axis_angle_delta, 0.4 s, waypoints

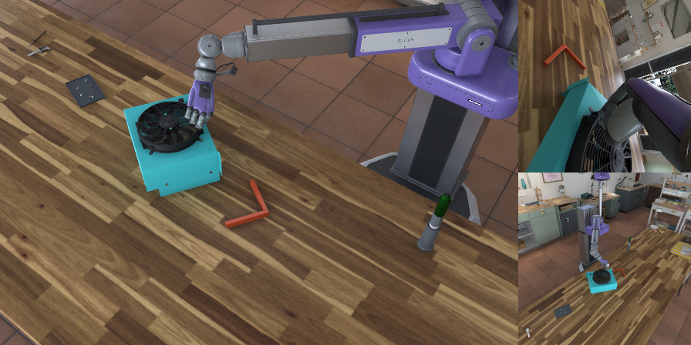R 679 -519 178, 28 -21 -94, 71 70 5, 0, tips 21 44 81, 18 50 119, 6 36 86, -9 31 78, -20 32 71. Base. Camera 1499 287 1344, -52 -37 -77, -58 81 0

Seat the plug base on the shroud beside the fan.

position: 0.0 0.1 -1.5; thumb: 0.0 0.0 -0.1; index: 0.0 0.0 0.0; middle: 0.0 0.0 0.0; ring: 0.0 0.0 -0.1
base: 0.0 0.0 0.0
